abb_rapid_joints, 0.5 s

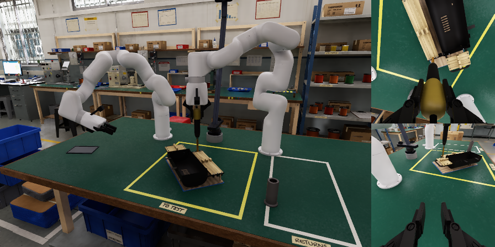R joints -31 31 -16 105 29 108 -166, 367 -482 135, -28 86 -42, 95 31 0, 30. L joints 30 -12 24 126 5 66 -108, 294 -10 245, 0 1 -100, 35 -94 -1, 34. Camera 1280 342 530, -88 -37 -30, -38 92 -2
T_ROB_R: MoveAbsJ [-31.4,31.0,-15.9,105.5,29.5,108.0,-166.1], vmax, fine, tool0;
T_ROB_R: g_MoveTo 30.0;
T_ROB_L: MoveAbsJ [30.4,-12.3,23.6,125.9,4.8,65.8,-108.3], vmax, fine, tool0;
T_ROB_L: g_MoveTo 34.3;

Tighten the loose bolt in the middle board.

T_ROB_R: MoveAbsJ [-31.4,30.9,-15.9,105.5,29.4,108.0,-166.0], vmax, fine, tool0;
T_ROB_L: MoveAbsJ [30.4,-12.4,23.6,125.8,4.8,66.0,-108.3], vmax, fine, tool0;
T_ROB_L: g_MoveTo 0.0;
